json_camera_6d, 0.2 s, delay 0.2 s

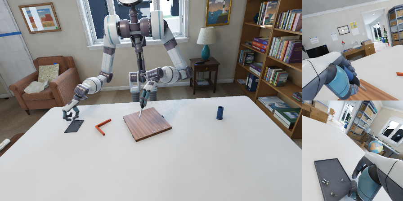R -636 157 1341, 1 93 37, -82 22 -53, 0, tips 24 44 133, 27 73 136, 9 54 93. L -50 18 1164, -27 95 13, 9 -11 99, 21, tips 22 -37 153, 34 -80 154, 9 -75 154. Base. Camera 760, -9 -87 -49
{"right": {"position": [-0.636, 0.157, 1.341], "rotation": [0.574, 0.296, -0.764, -0.819, 0.222, -0.529], "gripper": 0.000, "thumb": [0.024, 0.044, 0.133], "index": [0.027, 0.073, 0.136], "middle": [0.009, 0.054, 0.093]}, "left": {"position": [-0.050, 0.018, 1.164], "rotation": [-0.959, -0.276, 0.061, 0.095, -0.112, 0.989], "gripper": 0.021, "thumb": [0.022, -0.037, 0.153], "index": [0.034, -0.080, 0.154], "middle": [0.009, -0.075, 0.154]}, "base": [0.000, 0.000, 0.000]}

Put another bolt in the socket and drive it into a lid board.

{"right": {"position": [-0.628, 0.163, 1.337], "rotation": [0.542, 0.315, -0.779, -0.840, 0.203, -0.502], "gripper": 0.000, "thumb": [0.024, 0.045, 0.133], "index": [0.027, 0.073, 0.136], "middle": [0.009, 0.054, 0.093]}, "left": {"position": [-0.050, 0.018, 1.163], "rotation": [-0.959, -0.276, 0.060, 0.095, -0.112, 0.989], "gripper": 0.005, "thumb": [0.027, -0.067, 0.142], "index": [0.030, -0.057, 0.145], "middle": [0.009, -0.070, 0.152]}, "base": [0.000, 0.000, 0.000]}
